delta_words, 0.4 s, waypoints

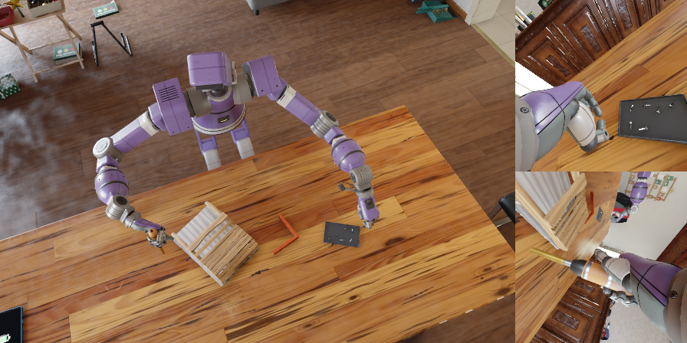R -452 1373 540, 24 37 -90, 96 6 28, 0, tips 63 97 79, 21 35 82, 6 27 65, -11 28 58. L 324 1558 725, 0 100 0, -35 0 94, 1, tips 18 -35 106, 19 -58 108, 7 -44 74, -10 -40 66. Base. Camera 2397, -6 84 53, 100 7 0

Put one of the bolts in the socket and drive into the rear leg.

R right 20 down 21 away 10 tipaway 12 cw 3 tipright 5t501498501i501501493m500503495r499503495 L left 6 down 10 away 4 tipnear 2 ccw 13 tipleft 2 open 1t500500500i500500500m500500500r500500500
